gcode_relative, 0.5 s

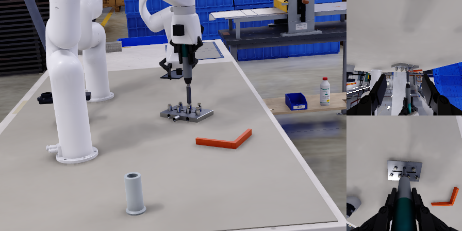R 425 4 211, -2 0 -100, 82 -57 -1, 30. L 403 280 88, -1 -77 -64, 100 -1 0, 70. Camera 347 -1870 588, 1 95 -30, 100 -3 -7

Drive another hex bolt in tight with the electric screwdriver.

T1 G91 G1 X0.3 Y-0.6 Z-1.6 A0.0 B0.0 C0.0 S0.2
